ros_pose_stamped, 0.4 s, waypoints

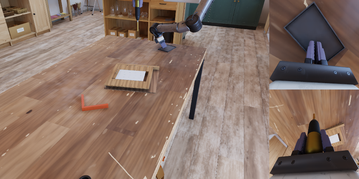R 428 -241 379, -1 0 -100, 8 100 0, 36. L 199 -85 23, -21 44 -87, 90 43 0, 5. Base. Camera 1948 346 650, -80 -32 -51, -37 93 0
right_pose: {position: {x: 0.4283, y: -0.2413, z: 0.3789}, orientation: {x: -0.040, y: -0.999, z: -0.001, w: 0.006}}
right_gripper: {position: 0.0356}
left_pose: {position: {x: 0.1986, y: -0.0851, z: 0.0229}, orientation: {x: -0.514, y: -0.819, z: -0.137, w: 0.215}}
left_gripper: {position: 0.0055}
base: {forward: 0.0000, left: 0.0000, turn_left: 0.000}

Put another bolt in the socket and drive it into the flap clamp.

right_pose: {position: {x: 0.4287, y: -0.2414, z: 0.3803}, orientation: {x: -0.040, y: -0.999, z: -0.001, w: 0.006}}
right_gripper: {position: 0.0003}
left_pose: {position: {x: 0.1986, y: -0.0851, z: 0.0229}, orientation: {x: -0.513, y: -0.819, z: -0.137, w: 0.215}}
left_gripper: {position: 0.0071}
base: {forward: 0.0001, left: 0.0000, turn_left: 0.000}
